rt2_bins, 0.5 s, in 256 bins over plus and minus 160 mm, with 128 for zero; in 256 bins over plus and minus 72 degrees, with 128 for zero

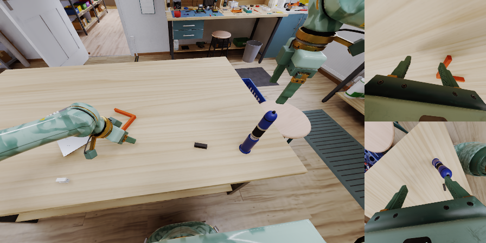R 470 -338 273, 0 0 -100, -94 35 0, 95. L 494 189 61, 31 -21 -93, 57 82 0, 70. Base. Camera 179 -9 520, 62 -8 -78, -12 -99 0

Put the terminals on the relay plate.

0 128 128 128 128 128 128 36 105 39 130 119 114 141 92 128 128 128
